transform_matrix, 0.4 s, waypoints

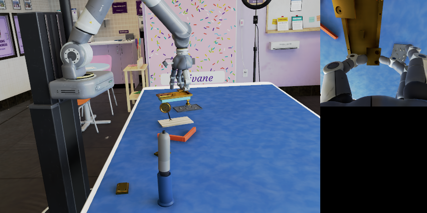R 498 222 159, -1 0 -100, -50 86 1, 29, tips 0 -28 158, 30 95 176, 0 25 160, -30 94 176. Base. Camera 780 -1210 504, -26 92 -28, 96 26 -6
matrix: -0.865 -0.502 -0.014 0.498 -0.502 0.865 -0.001 0.222 0.013 0.006 -1.000 0.159; gripper: 0.029; thumb: 0.000 -0.028 0.158; index: 0.030 0.095 0.176; middle: 0.000 0.025 0.160; ring: -0.030 0.094 0.176
base: 0.000 0.000 0.000

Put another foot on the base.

matrix: -0.865 -0.501 -0.016 0.494 -0.501 0.865 -0.002 0.218 0.015 0.007 -1.000 0.168; gripper: 0.015; thumb: 0.000 -0.022 0.155; middle: 0.000 0.015 0.156
